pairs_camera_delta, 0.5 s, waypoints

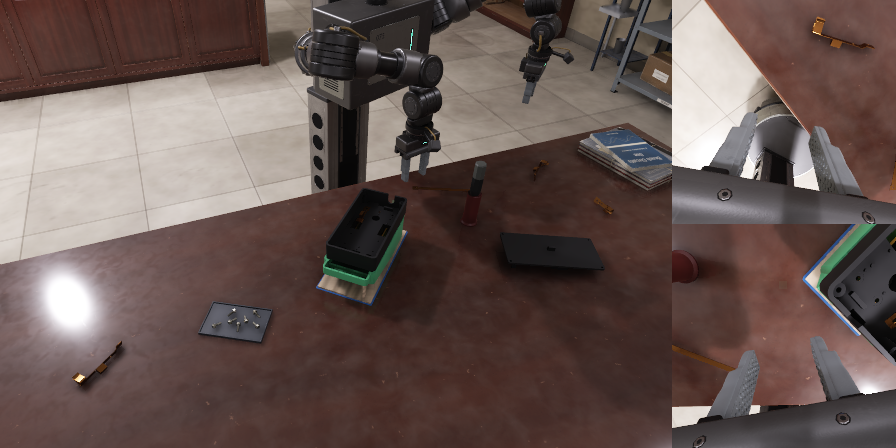R 210 -137 1358, 0 77 64, -84 35 -41, 50. L 611 -408 1598, 0 77 64, -48 56 -67, 50. Base. Camera 922, 0 -77 -64

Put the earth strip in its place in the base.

R: position x=+102 y=-16 z=+107 rotation rx=-0.1 ry=-28.0 rz=-23.3 | L: position x=+0 y=+0 z=+0 | base forward=+0 left=+0 turn_left=+0.0
